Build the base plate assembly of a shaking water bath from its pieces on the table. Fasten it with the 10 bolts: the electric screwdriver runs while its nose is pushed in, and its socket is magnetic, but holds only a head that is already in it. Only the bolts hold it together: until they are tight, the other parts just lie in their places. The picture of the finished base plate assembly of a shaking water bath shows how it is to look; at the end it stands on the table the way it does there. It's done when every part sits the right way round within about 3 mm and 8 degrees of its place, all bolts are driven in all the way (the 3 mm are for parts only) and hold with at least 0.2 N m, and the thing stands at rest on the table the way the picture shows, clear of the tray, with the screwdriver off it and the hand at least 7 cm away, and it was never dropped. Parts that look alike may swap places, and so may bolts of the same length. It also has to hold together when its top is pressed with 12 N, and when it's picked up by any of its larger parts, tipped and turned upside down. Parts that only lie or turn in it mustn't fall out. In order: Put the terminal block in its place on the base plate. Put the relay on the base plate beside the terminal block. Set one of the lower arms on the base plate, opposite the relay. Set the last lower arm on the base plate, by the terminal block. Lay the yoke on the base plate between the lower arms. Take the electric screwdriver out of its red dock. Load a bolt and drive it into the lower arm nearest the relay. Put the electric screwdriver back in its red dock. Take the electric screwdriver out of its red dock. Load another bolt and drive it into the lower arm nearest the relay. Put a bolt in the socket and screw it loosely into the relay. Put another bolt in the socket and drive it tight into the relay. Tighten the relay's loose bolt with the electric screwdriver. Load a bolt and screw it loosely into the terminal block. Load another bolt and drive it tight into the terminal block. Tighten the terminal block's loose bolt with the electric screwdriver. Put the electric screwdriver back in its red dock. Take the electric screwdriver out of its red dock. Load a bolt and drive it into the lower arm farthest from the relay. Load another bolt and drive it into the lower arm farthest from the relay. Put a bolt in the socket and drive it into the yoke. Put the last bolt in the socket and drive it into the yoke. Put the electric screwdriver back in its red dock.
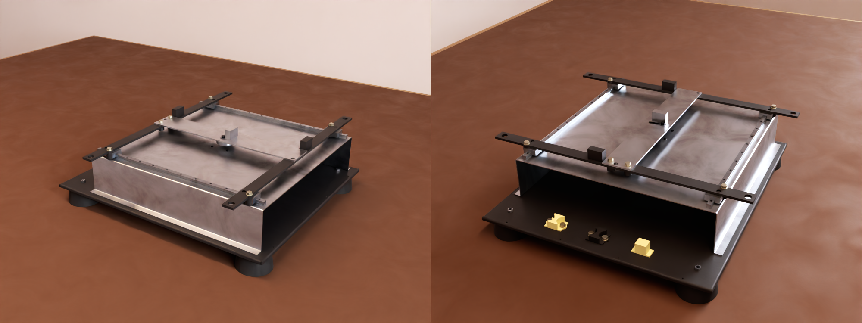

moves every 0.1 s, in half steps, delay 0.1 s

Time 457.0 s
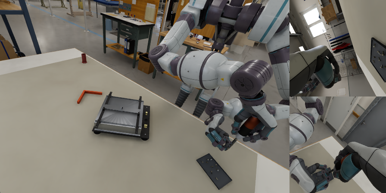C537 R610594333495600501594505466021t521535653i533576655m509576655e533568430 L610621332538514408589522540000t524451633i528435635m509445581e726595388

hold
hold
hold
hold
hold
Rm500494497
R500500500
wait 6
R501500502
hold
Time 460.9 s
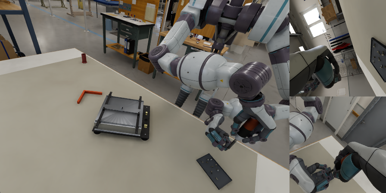C537 R610596332495600501593506464021t521535653i533575655m509576654e533569431 L610621332538514408589522540000t524451633i528435635m509445581e726595388

R501498502500524500500
R503498500500524500500
R501498502500524500500
R500498500500524500500
R498500501500524500500
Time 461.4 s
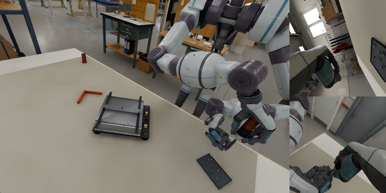C537 R610596333495600503582506444021t521535653i533575655m509576654e532572433 L610621332538514408589522540000t524451633i528435635m509445581e726595388

R498500501500524500500 Li500502500
R498498501500524500500
R500498500498524501500
R502500499498524501500 Lt500497498
R502500499500524500500
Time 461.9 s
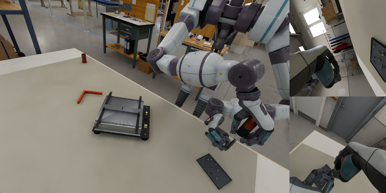C537 R610596333496600504567506426021t521535653i533575655m509576654e531574436 L610621332538514408589522540000t525451633i528436635m509445581e726595388

R500498500500524500500
R500498500500524500500
R501498502498524501500 Lt500496498
R501498502498524501500
R501498502500524500500
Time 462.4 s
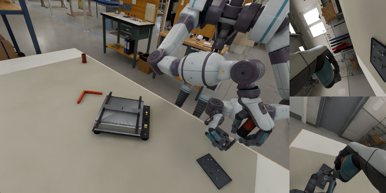C537 R610596333497600505548506413021t521535653i533575655m509576654e533577437 L610621332538514408589522540000t525451633i528435635m509445581e726595388

R500500500500524500500
R500500500500524500500i498483494
R500498500500524500500
R500498500501524502500
R500498500500524503500
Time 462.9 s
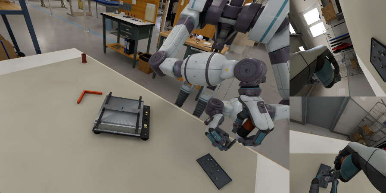C537 R610596332499600506527506404020t521535653i535575655m509576654e535580438 L610621332538514408589522540000t525451633i528435636m509445581e726595388

R500498500498524501500
R500500500500524500500
R501498502500524500500
R501498502500524500500t505524493
R500500500501522502500
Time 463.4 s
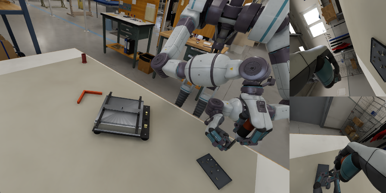C537 R610596332500600506504506400020t521535653i535575655m509576654e539582437 L610621332538514408589522540000t524451633i528435636m509445581e726595388

R500500500501524502500
R500498500498524501500
R501498502498524501500
R501498502501524502500
R500500500501524502500
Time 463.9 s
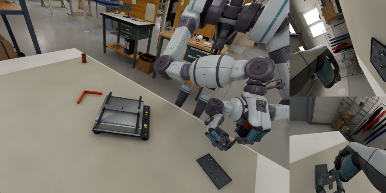C537 R610596332501600506481506402020t522535653i535575655m509576654e544584436 L610621332538514408589522540000t524451633i528435636m509445581e726595388

R500500500500524500500
R501498502500524500500
R500498500501524502500i496482493
R500498500501520502500
hold
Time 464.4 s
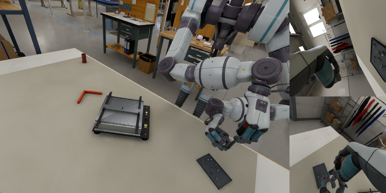C537 R610596332502600506459506409020t522535653i535575655m509576654e550586434 L610621332538514408589522540000t524451633i528435636m509445581e726595388

hold
R498500501500500500500
hold
hold
hold
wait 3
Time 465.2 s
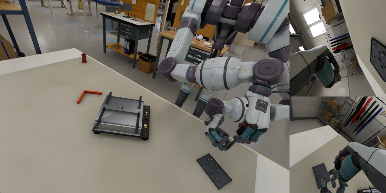C537 R610596332502600506457506410020t522535653i534575655m509576654e551586434 L610621332538514408589522540000t524451633i528435636m509445581e726595388

R500498500
R500498500500490500500
R500498500500480500500 Lt501496498
R500498500500478500500
R502498499500476500500
R503498500500476500500
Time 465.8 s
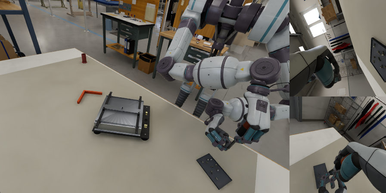C537 R610596332501600506470506405020t522535653i534575655m509576654e548585435 L610621332538514408589522540000t525450633i528435636m509445581e726595388

R501498502500476500500
R500498503500476497500t504524493
R500498503500476497500
R498498501500476500500
R497498500500476500500
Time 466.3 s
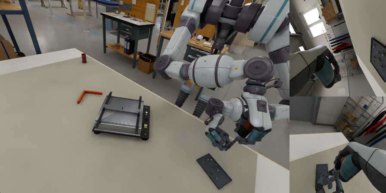C537 R610596333500600506493506400020t522535653i534575655m509576654e543584437 L610621332538514408589522540000t525450633i528435636m509445581e726595388

R499500498500476497500
R499498498500476497500
R500498500500476500500
R503498500500476500500
R503498500500476500500
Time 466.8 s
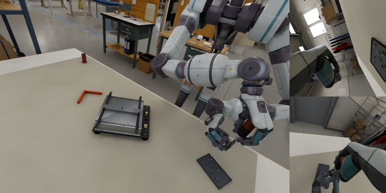C537 R610596332498600506516506401020t522535653i534575655m509576654e539583438 L610621332538514408589522540000t525450633i528435636m509445581e726595388

R501498502500476500500
R498500501500476497500
R498500501500476497500
R498498501500476500500
R500498500500476500500
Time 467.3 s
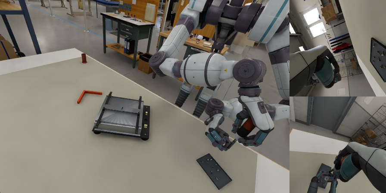C537 R610596333497600505538506408020t522535653i534575655m509576654e536581438 L610621332538514408589522540000t525450633i528435636m509445581e726595388

R500498500502476499500
R500500500502476499500
R500500500500476500500
R500498500500476500500
R500498500502476499500
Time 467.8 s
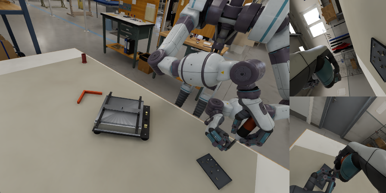C537 R610596333496600504558506419020t522535653i534575655m509576654e534578437 L610621332538514408589522540000t525450633i528435636m509445581e726595388

R500498500502476499500
R500498500500476500500
R500498500500476500500
R500498503502476499500
R500498503502476499500
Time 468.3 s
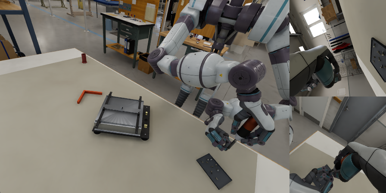C537 R610596332495600503576506435020t522535653i534575655m509576654e533575435 L610621332538514408589522540000t525450633i528435636m509445581e726595388

R500500500500476500500
R500498500500476500500
R500498500502476499500
R500498500502476499500
R500498500500476500500
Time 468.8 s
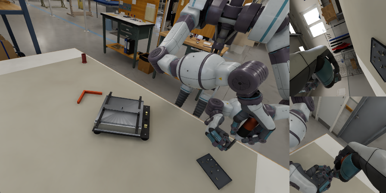C537 R610596333495600502589506454020t522535653i534575655m509576654e533572433 L610621332538514408589522540000t525450633i528435636m509445581e726595388

R501498502500478500500
R501498502500486500500
R500498500 Lt500496498
hold
hold
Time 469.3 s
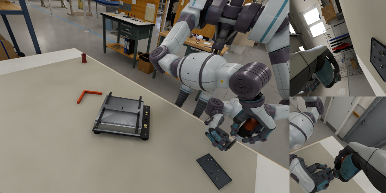C537 R610596333495600501594505466020t522535653i534575655m509576654e534570431 L610621332538514408589522540000t525450633i528435636m509445581e726595388

Re543544506
hold
hold
hold
hold
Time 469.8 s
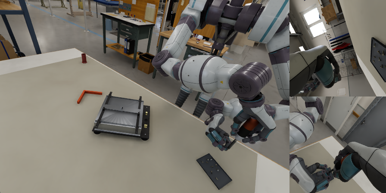C537 R610596332495600501594505466020t522535653i534575655m509576654e540576431 L610621332538514408589522540000t525450633i528435636m509445581e726595388

hold
R500492500e493490498
R500486500e485480494
R500474500e477468490
R500464503
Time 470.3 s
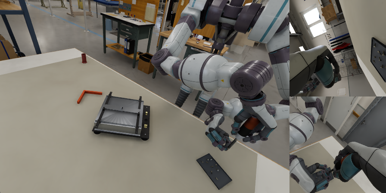C537 R610594333494600501594506466020t522535653i534575655m509576654e538574431 L610621332538514408589522540000t525450633i528435636m509445581e726595388

R501458502e477464488
R504464502m500494498e473456489
R502478499
R500490500 L500500500
hold
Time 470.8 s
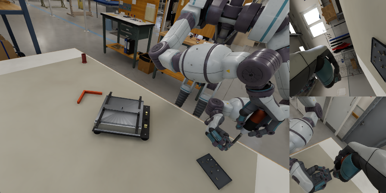C537 R611586333494600501594506466020t522535653i534575655m509576654e532565428 L610621332538514408589522540000t525450633i528435636m509445581e726595388

hold
L500498500
hold
hold
hold
hold
R500498500
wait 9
R500504500
R500514500
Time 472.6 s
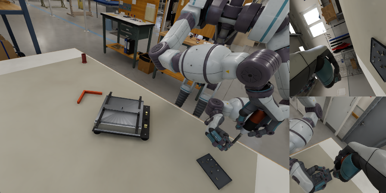C537 R611587333495600501594505466020t522535653i534575655m509576654e532565428 L610621332538514408589522540000t525450633i528435636m509445581e726595389

R502524499501500502500
R502528499
R502526499
R497520500
R497512500
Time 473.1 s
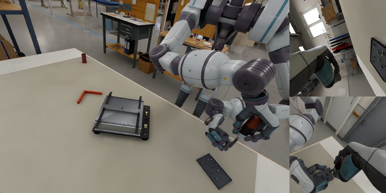C537 R611594332494600502594506466020t522535653i534575655m509576654e534567429 L610622332538514409589522540000t525450633i528435636m509445581e726595389

R500506500
R502504499
R502502499
R500502500
hold
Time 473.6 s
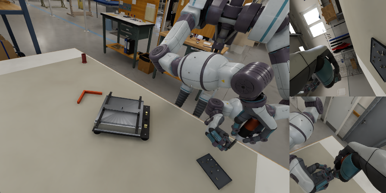C537 R611596332494600502594506466020t522535653i534575655m509576654e534568430 L610621332538514408589522540000t525450633i528435636m509445581e726595389

R500500500
R500502500
hold
R500500500
hold
hold
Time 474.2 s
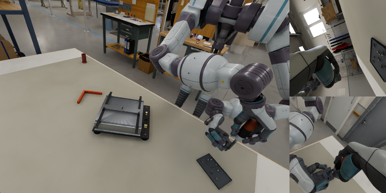C537 R610596332494600502594506466020t522535653i534575655m509576654e534569430 L610622332538514408589522540000t525450633i528435636m509445581e726595389

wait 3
R500498500500508500500
R500498500498518501500
R500498500498522501500
R500498500500524500500
R502498499500524500500
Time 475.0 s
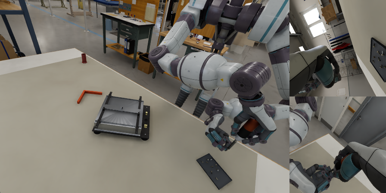C537 R610596332494600503589507454020t522535653i534575655m509576654e533570431 L610622332538514408589522540000t525450633i528435636m509445581e726595389

R501498502500524500500
R501498502500524500500
R498498501500524500500
R498498501500524500500
R498498501500524500500
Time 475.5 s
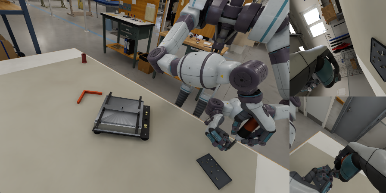C537 R610596332495600504576507435020t522535653i534575655m509576654e532573434 L610621332538514408589522540000t525450633i528435636m509445581e726595389

R500500500498524501500
R500500497498524501500
R502498499500524500500
R501498502500524500500
R501498502500524500500
